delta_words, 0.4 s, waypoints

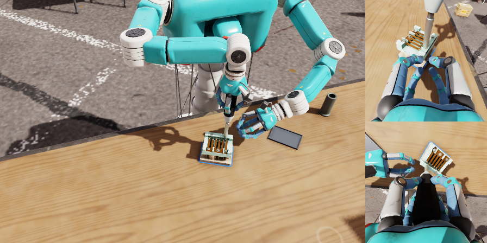R 161 708 744, 1 100 -1, -93 2 36, 27, tips 0 -20 123, 21 0 123, 0 20 122, -19 0 122. L 219 844 762, -87 44 -21, -49 -72 50, 20, tips 0 17 123, 17 0 123, 0 -17 123, -17 0 123. Base. Camera 922, 1 72 69, 100 -1 0

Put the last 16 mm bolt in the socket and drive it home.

R left 1 down 4 tipaway 0 close 15t501522487i467503478m504468479r531503479 L near 1 close 1t500500500i500500500m500500500r500500501 B500500500
